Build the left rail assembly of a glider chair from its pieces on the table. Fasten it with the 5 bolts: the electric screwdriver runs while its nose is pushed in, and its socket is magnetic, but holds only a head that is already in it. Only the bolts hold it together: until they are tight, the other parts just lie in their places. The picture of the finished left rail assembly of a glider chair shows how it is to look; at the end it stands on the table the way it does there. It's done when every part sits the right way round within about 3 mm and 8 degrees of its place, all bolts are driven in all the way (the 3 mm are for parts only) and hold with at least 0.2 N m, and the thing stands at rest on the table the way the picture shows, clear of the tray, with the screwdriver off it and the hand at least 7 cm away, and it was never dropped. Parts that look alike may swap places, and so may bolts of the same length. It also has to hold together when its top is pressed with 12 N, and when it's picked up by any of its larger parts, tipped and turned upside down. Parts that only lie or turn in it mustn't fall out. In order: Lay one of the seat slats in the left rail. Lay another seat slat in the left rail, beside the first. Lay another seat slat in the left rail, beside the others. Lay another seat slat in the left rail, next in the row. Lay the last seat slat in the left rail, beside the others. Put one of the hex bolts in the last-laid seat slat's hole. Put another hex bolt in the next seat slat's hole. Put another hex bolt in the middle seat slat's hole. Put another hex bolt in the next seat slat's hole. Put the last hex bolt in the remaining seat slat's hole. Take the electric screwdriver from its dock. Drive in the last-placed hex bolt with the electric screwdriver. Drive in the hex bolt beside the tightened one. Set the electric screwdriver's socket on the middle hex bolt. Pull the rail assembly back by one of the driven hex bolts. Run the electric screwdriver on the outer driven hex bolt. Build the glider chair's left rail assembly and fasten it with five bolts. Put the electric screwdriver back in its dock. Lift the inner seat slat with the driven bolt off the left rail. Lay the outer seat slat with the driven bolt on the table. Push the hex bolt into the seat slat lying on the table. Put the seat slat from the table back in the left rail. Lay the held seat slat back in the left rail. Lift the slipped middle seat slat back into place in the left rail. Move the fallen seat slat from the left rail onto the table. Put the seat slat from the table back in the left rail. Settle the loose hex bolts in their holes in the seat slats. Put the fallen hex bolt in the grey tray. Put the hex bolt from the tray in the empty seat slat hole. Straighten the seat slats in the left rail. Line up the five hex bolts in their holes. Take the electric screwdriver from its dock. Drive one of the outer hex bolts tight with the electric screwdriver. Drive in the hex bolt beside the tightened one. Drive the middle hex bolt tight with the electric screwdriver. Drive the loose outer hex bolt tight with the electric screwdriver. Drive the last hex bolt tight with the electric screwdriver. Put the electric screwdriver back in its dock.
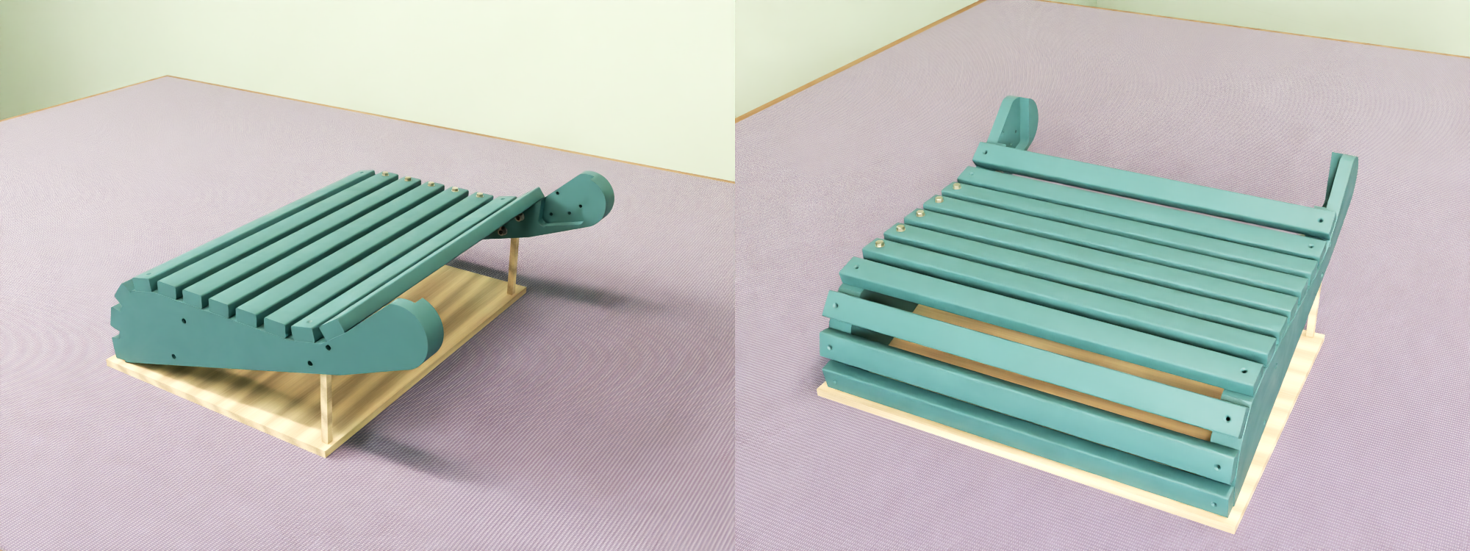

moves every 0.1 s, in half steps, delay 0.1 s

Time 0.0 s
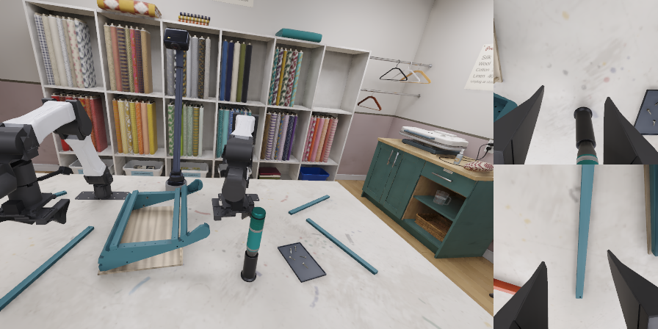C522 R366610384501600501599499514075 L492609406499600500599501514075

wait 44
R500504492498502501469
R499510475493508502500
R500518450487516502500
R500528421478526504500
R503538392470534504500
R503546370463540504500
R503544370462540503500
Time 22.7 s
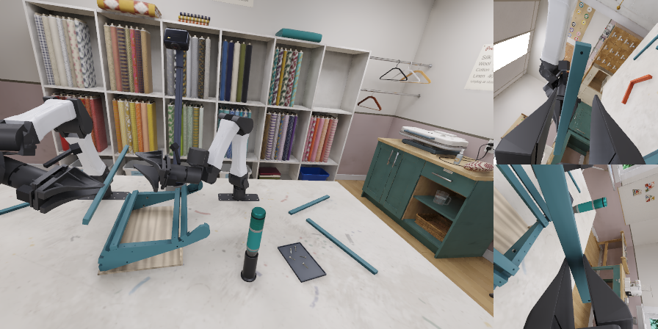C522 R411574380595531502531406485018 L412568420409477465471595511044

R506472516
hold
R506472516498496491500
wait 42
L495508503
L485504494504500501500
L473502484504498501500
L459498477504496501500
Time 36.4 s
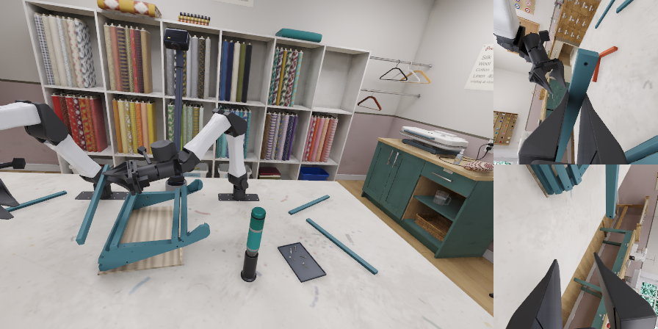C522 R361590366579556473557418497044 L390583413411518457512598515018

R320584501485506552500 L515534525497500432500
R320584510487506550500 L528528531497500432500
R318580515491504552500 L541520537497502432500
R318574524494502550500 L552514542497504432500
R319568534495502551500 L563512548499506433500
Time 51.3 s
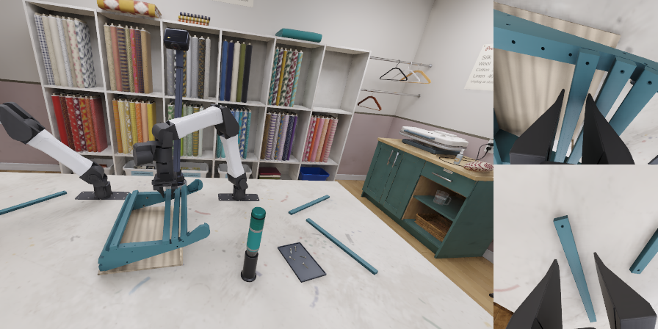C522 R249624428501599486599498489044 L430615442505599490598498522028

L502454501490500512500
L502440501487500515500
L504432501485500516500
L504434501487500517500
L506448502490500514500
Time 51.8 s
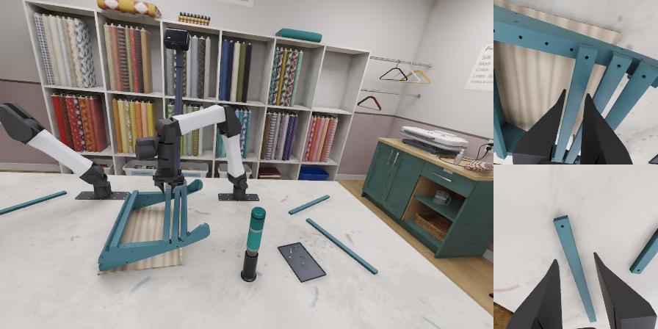C522 R249624428501599486599498489044 L430610442500599486597503522025

L506462502
hold
hold
hold
hold
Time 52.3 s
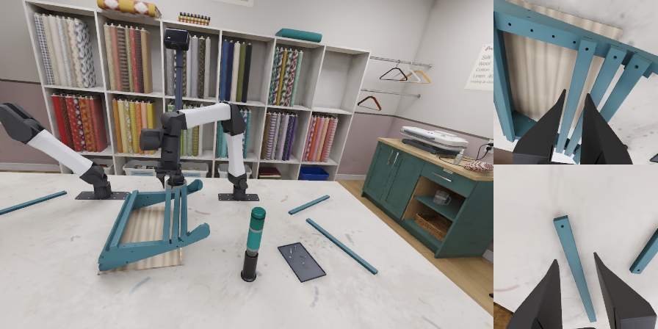C522 R249624428501599486599498489044 L430605442495598483597509522025

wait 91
R491502487503494505500
R491496468502490509500
R488476442501484517500
R484454412500476527500
R485432387498472535500
R487414375496470541500
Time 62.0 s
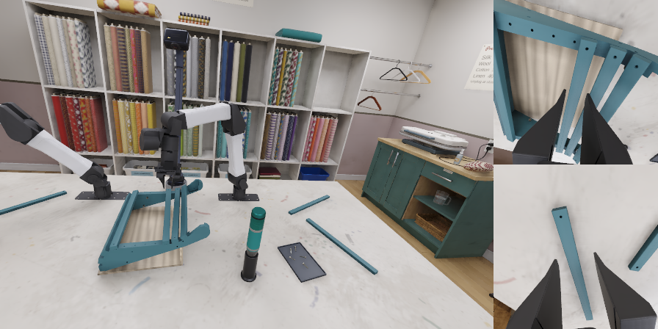C522 R249622423498599487600501494044 L430605442495598482597509522025

R491414389496474541500
R492418412496480534500
R491430445496488528500
hold
hold
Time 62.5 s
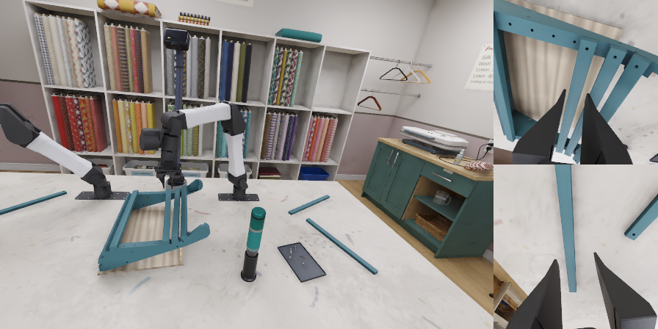C522 R250615406487598485598515509044 L430605442495598482597509522025

R487458496
hold
hold
hold
hold
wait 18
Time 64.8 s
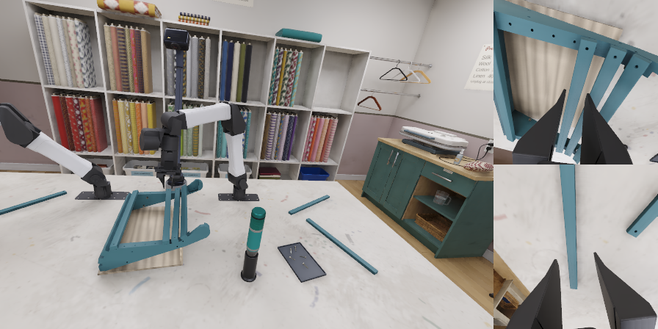C522 R250613405485598485598517510044 L430605442495598482597509522025

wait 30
R490466499
R488478511494504505500
R488494528494508498500
R485512552492516491500
R481532578489524486500
R484556597489530480500
R487570602489532480500
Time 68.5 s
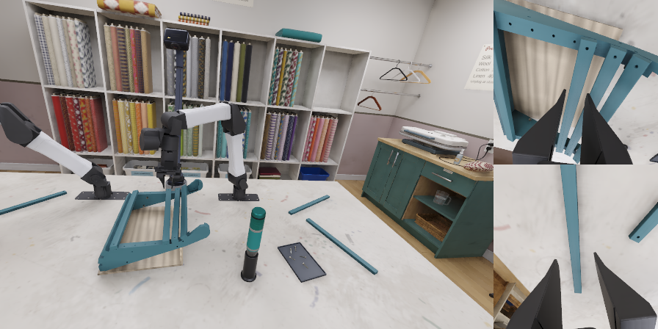C522 R248616411487598485599513504044 L430605442495598482597509522025

R491580581491526483500
R494586550491520487500
R496582522492512491500
R494576505493506496500
R495566494
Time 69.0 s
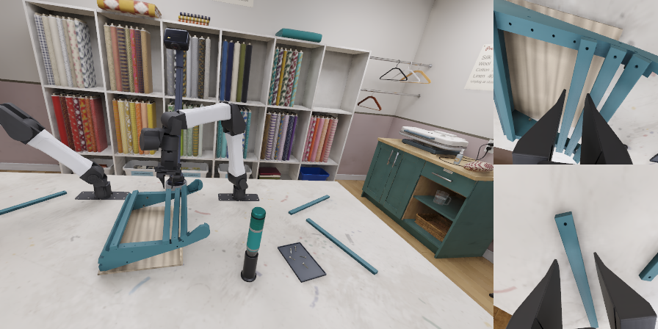C522 R248630425497599485600502491044 L430605442495598482597509522025

R496554493495502496500
R498544493
hold
hold
hold
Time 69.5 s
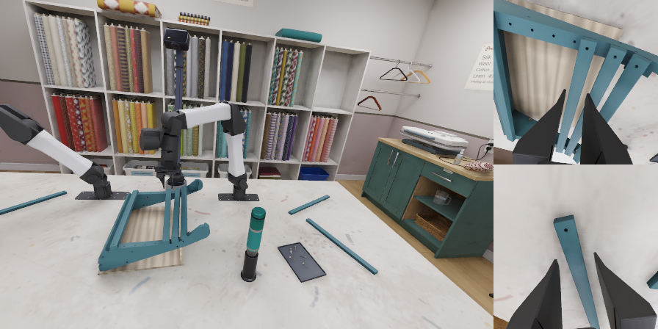C522 R247634425496599483599502490044 L430605442495598482597509522025

hold
R504526499499502496460
R506526500499502496460
R506526500499502496469
hold
hold
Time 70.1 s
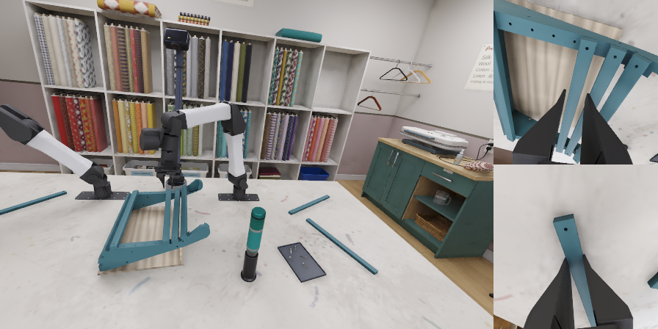C522 R246634424496598483599502490018 L430605442495598482597509522025

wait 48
R504520499 L504488501498500501519
R499488498496502499500 L512480489
R491448495494502505500 L524470474497496503500
R493420488492502506500 L552456451497494503500
R502396478492500506500 L582442426497490503500
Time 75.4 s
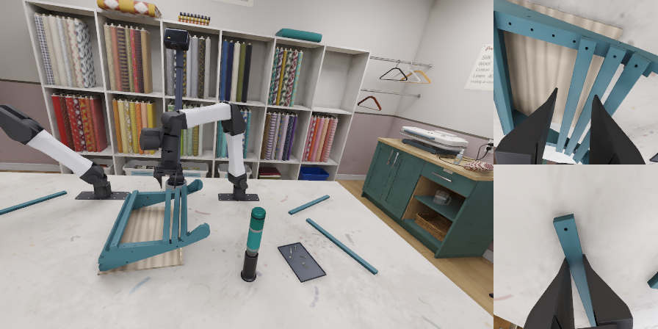C522 R246634424496598483599502490018 L431605441496598482597508522044

R520388460493498504500 L608434411497486503500
R550396444494496498500 L625430410498486501500
R594416430497494491500 L639436418499488498500
R632434414501490484500 L646446430501490496500
R655442404501490482500 L652464438504492493500
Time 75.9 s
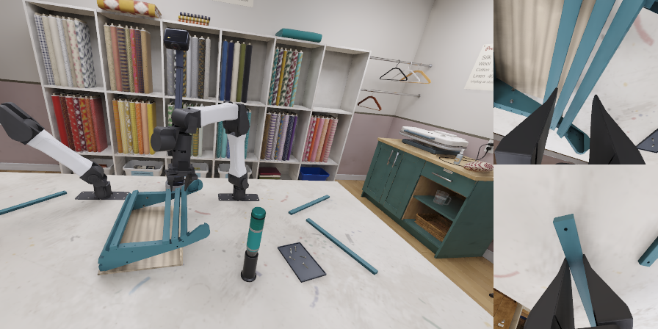C522 R248623420495598482600503491018 L446598426498598481594509534044

R667448407503492482500 L656478446509492492500
R672454417506494481500 L660486451509494492500
R668454424507496483500 L661490456509494492500
R662452437508498488500 L663496456508496494500
R660450447509498492500 L665502457506498493500
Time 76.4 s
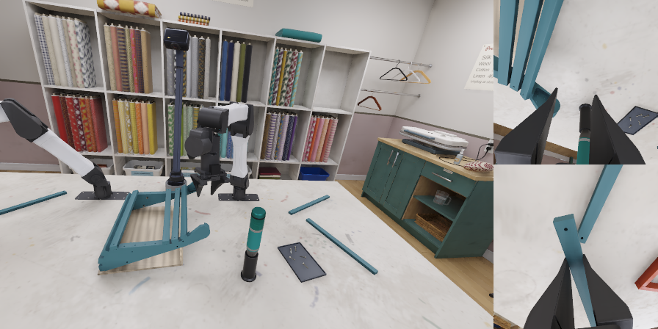C522 R272617404505599485600495501018 L472595415504598483590504544044

R661448456510498495500 L666506461506498495500
R665448463509500497500 L668510468506500495500
R667450470511500499500 L669514479503502497500
R668452476511500499500 L671520486503504497500
R669454485510502501500 L674526491501506496500
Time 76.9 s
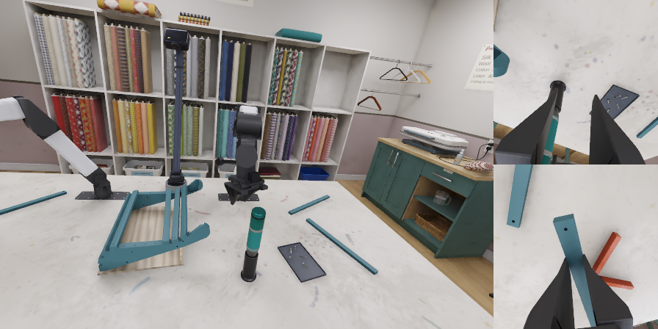C522 R298612393510599491599491507018 L501595409509599486586500551044

R667456491510502503500 L674532491
R670458498507504504500 L674534491495512494500
R670458504506504508500 L674534491
R669458512 L675532493490516493500
R668458518502506509500 L676532496488518492500
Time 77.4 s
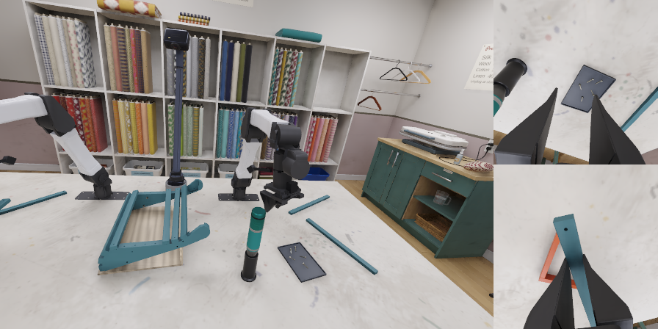C522 R326607389510599496599490512018 L529600410511599489584497554044

R666460524497506510500 L677532500486522490500
R664464525495508511500 L678532504484524489500
R660468530491508510500 L677530508484528485500
R657470534489508509500 L676526510480530482500
R652474543487510509500 L676520512479534479500
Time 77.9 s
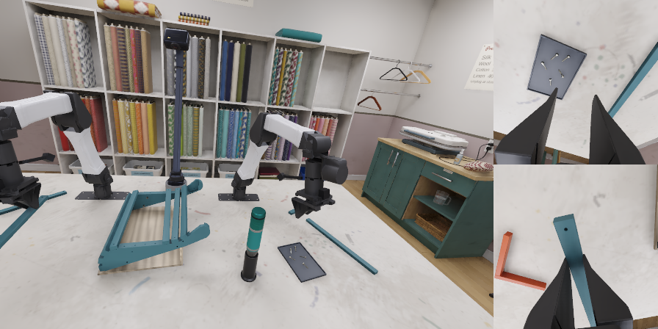C522 R355602390507600496599494516018 L557606414514598484586496550044

R649478548485510508500 L673516514478536477500
R649480554484510506500 L654508508480534475500
R651484559482508503500 L629504502483532478500
R649486567481508501500 L593500496487526481500
R647490575482506499500
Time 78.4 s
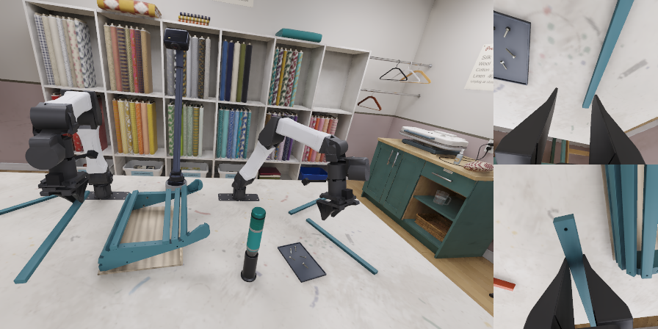C522 R382599399504600492598498519018 L583608419521594474591491541044

R640494585482506497500
R635496594483504495500
R628500604483504493500
R622502611486502492500
R611508618488500492500
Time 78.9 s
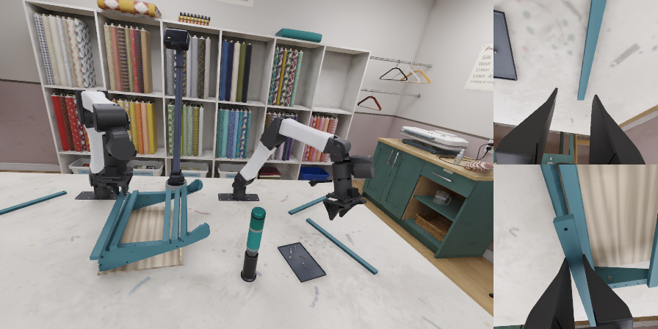C522 R406599414504599487597499524018 L589608419523593470593488534044

R600514621490500493500
R579522609492500493500
R559528590493502494500
R539534559493504494500
R523536530
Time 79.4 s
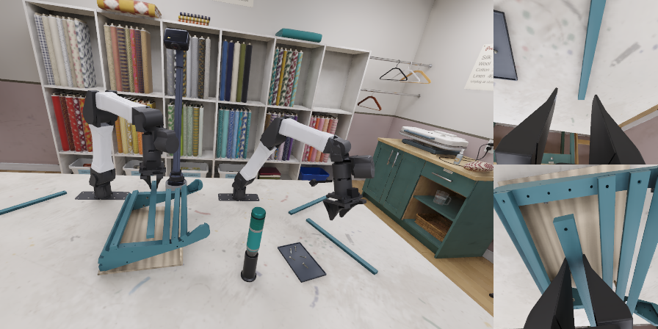C522 R422603435506599486595499531018 L589608419523593470593488534044

R514530508
R512522495
R511510491
hold
hold
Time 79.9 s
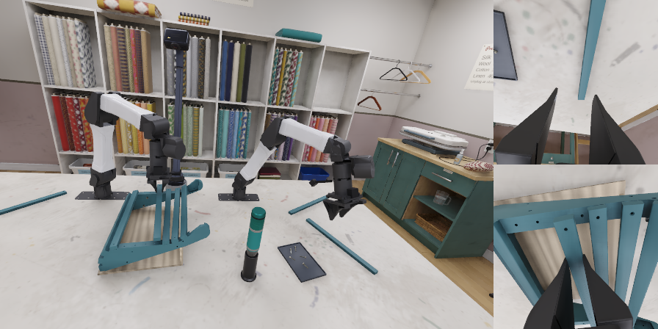C522 R424610440505599487595499530018 L589608419523593470593488534044

hold
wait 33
R502492494
R500494494
R498494493493500496500
R496496493
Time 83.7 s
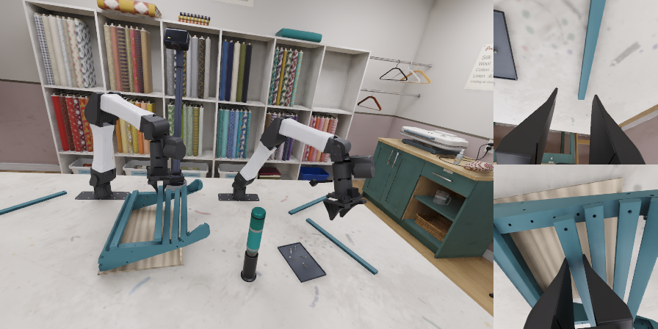C522 R425610440506599486596498529018 L589608419523593470593488534044

R494498492
hold
R496496493493500496500
hold
hold
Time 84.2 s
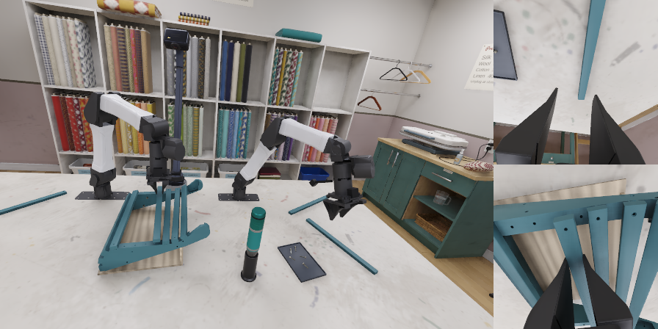C522 R424611440506599486596499529018 L589608419523592470593488534044

hold
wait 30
R502492494495500496509
R501494496497500497500
R503496497499500498500
hold
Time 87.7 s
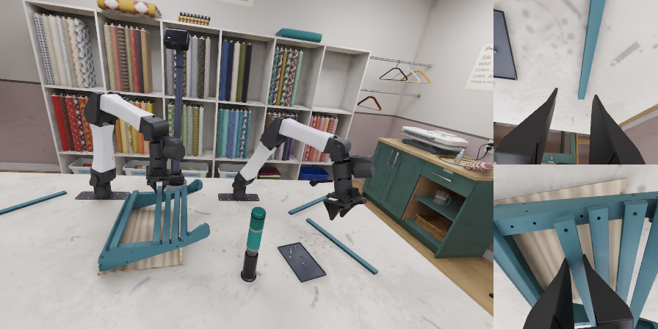C522 R424611440505599485596499529019 L589608419523592470593487534044

R502502499500500500509
R501512498501500502500
R501518498502500507500
R501524498504500507500
R501528498503500509500
R501532498505500512500
R501526498
hold
R502514499
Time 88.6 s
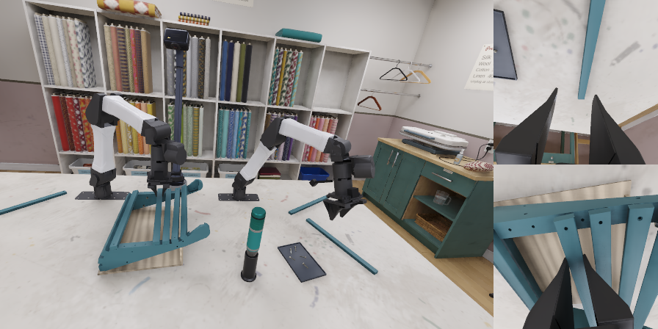C522 R424614440502599487596502529019 L589608419523592470593487534044

hold
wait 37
R501512498501500504515
R502506499501500502505
R502500499500500500500
R505496497499500496500
